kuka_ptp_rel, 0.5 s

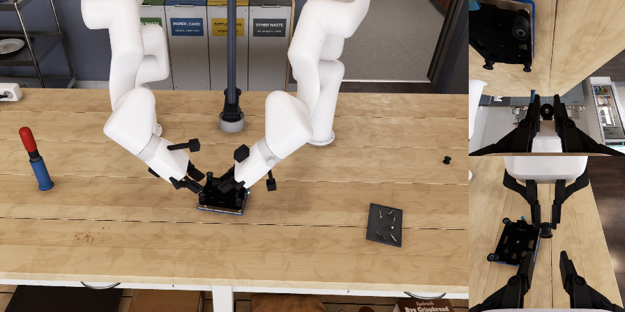R joints 18 8 -3 127 62 51 61, 501 -79 159, 0 71 -71, 100 0 0, 40. L joints 20 12 5 124 66 44 64, 499 11 154, 0 -71 -71, 100 0 1, 20. Camera 1351 71 936, -78 -4 -63, -4 100 -1

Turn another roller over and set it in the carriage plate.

R: PTP_REL {A1 1.20, A2 0.52, A3 1.17, A4 -0.66, A5 0.78, A6 -1.48, A7 1.23}
L: GRIP(9.9)
